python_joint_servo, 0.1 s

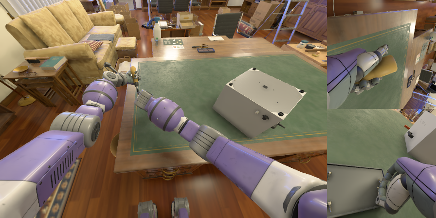R joints 64 -2 -51 68 -7 -109 109, 530 -45 8, 0 1 -100, 37 -93 -1, 0, tips 18 39 106, 19 52 108, 7 44 65, -10 42 58. L joints 77 7 -15 36 72 -41 83, 768 74 150, 52 -84 13, -45 -14 88, 0, tips 66 -95 79, 21 -31 78, 5 -27 63, -11 -27 54. Torso joints 432. Base. Head -5 53. Camera 161 -6 546, 61 -5 -79, -9 -100 0
right.servo_j([1.123, -0.034, -0.898, 1.191, -0.117, -1.905, 1.899])
right.gripper.move(0.000)
right.move_thumb(0.018, 0.039, 0.106)
right.move_index(0.019, 0.052, 0.108)
right.move_middle(0.007, 0.044, 0.065)
right.move_ring(-0.010, 0.042, 0.058)
left.servo_j([1.344, 0.122, -0.266, 0.620, 1.264, -0.724, 1.456])
left.gripper.move(0.000)
left.move_thumb(0.066, -0.095, 0.079)
left.move_index(0.021, -0.031, 0.078)
left.move_middle(0.005, -0.027, 0.063)
left.move_ring(-0.011, -0.027, 0.054)
torso.move(0.432)
base.move(0.000, 0.000, 0.000)
head.move(-0.088, 0.917)

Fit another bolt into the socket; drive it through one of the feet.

right.servo_j([1.148, -0.052, -0.932, 1.146, -0.050, -1.968, 2.038])
right.move_thumb(0.018, 0.044, 0.103)
right.move_index(0.020, 0.047, 0.105)
right.move_middle(0.007, 0.045, 0.063)
right.move_ring(-0.010, 0.042, 0.057)
left.servo_j([1.345, 0.123, -0.271, 0.621, 1.258, -0.726, 1.466])
left.move_thumb(0.064, -0.095, 0.080)
left.move_index(0.021, -0.032, 0.073)
left.move_middle(0.005, -0.029, 0.061)
left.move_ring(-0.011, -0.029, 0.051)
